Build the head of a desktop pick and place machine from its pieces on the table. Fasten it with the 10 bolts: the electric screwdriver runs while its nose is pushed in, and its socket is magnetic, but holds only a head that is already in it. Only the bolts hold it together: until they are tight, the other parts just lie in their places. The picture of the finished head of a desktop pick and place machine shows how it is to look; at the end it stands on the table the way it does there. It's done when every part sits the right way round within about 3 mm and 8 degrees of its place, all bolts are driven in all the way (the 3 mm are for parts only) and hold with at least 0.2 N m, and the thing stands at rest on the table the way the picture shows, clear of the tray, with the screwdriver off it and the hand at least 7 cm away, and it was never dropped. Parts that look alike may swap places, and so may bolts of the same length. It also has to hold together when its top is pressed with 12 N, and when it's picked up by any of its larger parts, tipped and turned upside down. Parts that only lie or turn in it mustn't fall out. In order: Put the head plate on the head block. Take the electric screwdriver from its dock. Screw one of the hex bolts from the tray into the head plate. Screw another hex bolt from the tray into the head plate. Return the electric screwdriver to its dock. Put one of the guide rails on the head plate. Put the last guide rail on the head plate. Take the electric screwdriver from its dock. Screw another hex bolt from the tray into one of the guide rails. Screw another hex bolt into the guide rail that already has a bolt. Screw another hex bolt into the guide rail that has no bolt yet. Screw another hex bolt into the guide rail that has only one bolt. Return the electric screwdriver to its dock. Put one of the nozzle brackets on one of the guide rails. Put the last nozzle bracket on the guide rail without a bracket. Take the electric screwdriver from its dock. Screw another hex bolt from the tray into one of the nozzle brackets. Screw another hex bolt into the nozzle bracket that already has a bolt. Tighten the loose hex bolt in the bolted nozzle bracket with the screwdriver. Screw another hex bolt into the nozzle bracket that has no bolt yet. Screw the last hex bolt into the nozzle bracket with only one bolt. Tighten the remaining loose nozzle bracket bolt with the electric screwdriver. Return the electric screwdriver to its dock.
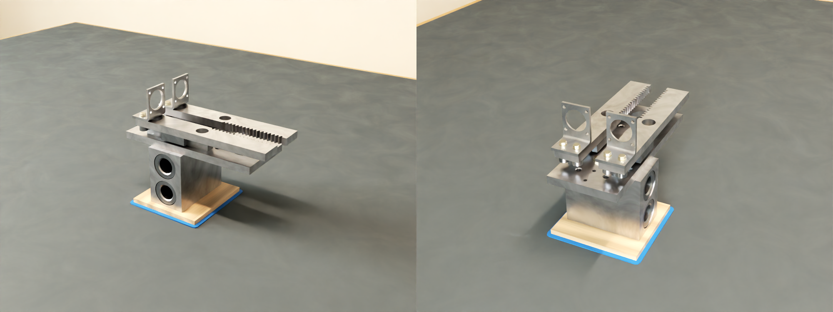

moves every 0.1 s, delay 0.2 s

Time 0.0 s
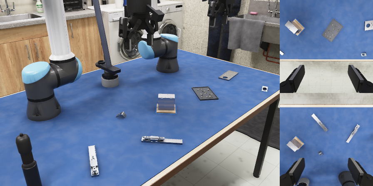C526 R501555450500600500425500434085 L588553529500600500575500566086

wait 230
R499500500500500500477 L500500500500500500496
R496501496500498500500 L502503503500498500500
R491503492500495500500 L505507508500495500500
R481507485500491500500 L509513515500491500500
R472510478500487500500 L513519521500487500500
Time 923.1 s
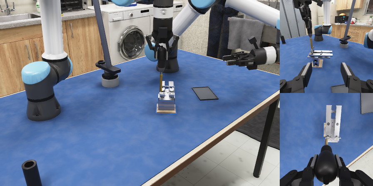C526 R524579498500600505600500494035 L600591521401514506506500600060

hold
hold
hold
hold
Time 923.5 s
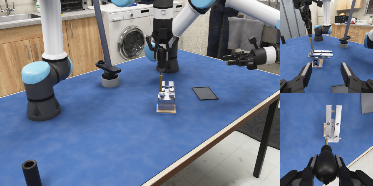C526 R524579498500600505600500494035 L600591521401514506506500600060

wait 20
R500499501499500500500
R500500501
hold
R500502500
R500502500
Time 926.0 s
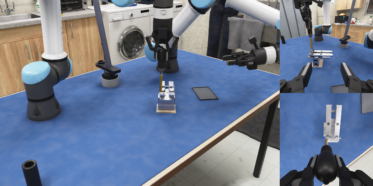C526 R524579499500600504600500494035 L600591521401514506506500600060

R500501500
R500500500
hold
hold
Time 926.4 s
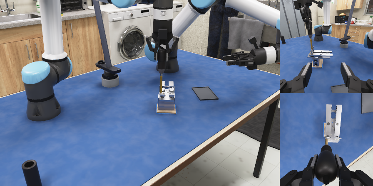C526 R524580499500600504600500494035 L600591521401514506506500600060

hold
hold
hold
hold
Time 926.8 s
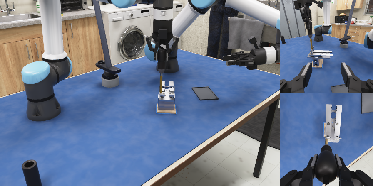C526 R524580499500600504600500494035 L600591521401514506506500600060

hold
hold
hold
hold
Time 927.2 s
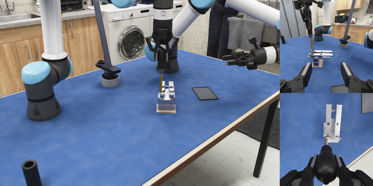C526 R524580499500600504600500494035 L600591521401514506506500600060

hold
hold
hold
hold
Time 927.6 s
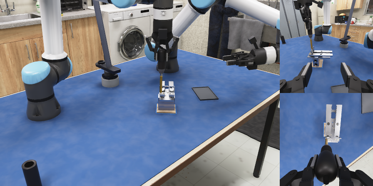C526 R524580499500600504600500494035 L600591521401514506506500600060

hold
hold
hold
hold
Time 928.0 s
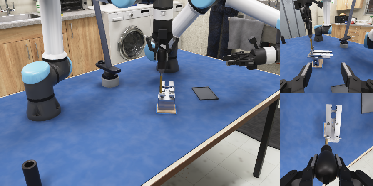C526 R524580499500600504600500494035 L600591521401514506506500600060

hold
hold
hold
hold
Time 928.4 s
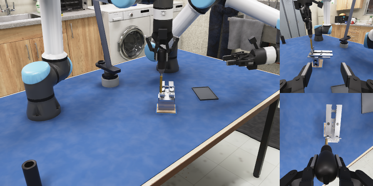C526 R524580499500600504600500494035 L600591521401514506506500600060

hold
hold
hold
R500501500
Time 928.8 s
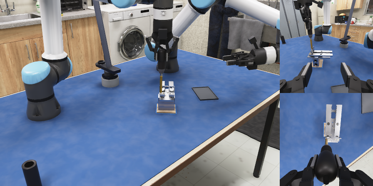C526 R524580499500600504600500494035 L600591521401514506506500600060

R500502500
R500503500
R500504500
hold
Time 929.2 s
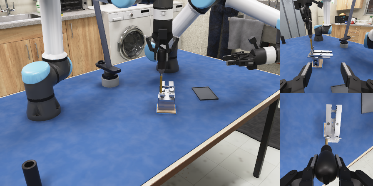C526 R524580499500600504600500494035 L600591521401514506506500600060

R500503500
hold
hold
R500503500
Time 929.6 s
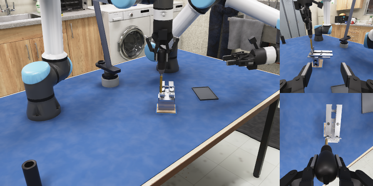C526 R524580499500600504600500494035 L600591521401514506506500600060

hold
R500503500
hold
R500503500
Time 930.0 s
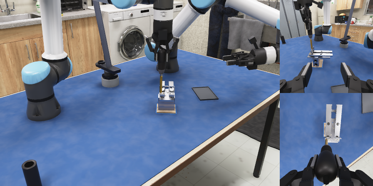C526 R524580499500600504600500494035 L600591521401514506506500600060

hold
R500503500
hold
hold
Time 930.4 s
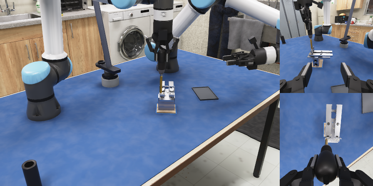C526 R524581499500600504600500494035 L600591521401514506506500600060

R500503500
hold
hold
hold
